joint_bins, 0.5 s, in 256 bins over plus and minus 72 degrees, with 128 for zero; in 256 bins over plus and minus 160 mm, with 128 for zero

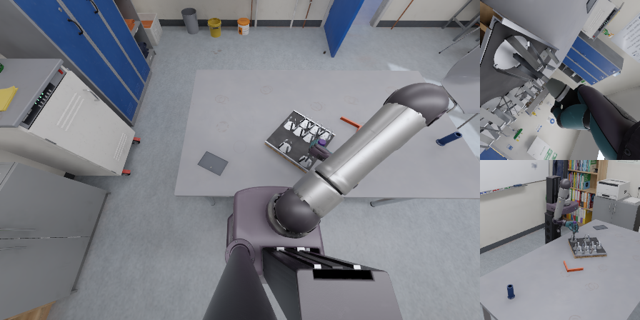R joints 49 61 -14 120 -77 -92 -89, 425 -225 164, 95 -28 -12, 26 96 -14, 0, tips 35 65 102, 20 38 66, 6 37 66, -9 33 62, -22 32 59. Torso joints 736. Base. Camera 1 153 839, 41 1 -91, 1 -100 0

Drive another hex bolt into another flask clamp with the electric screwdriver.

128 129 128 128 128 128 128 0 128 128 128 128 128 128 128 128 128 128 128 127 128 128 128 128 128 128 128
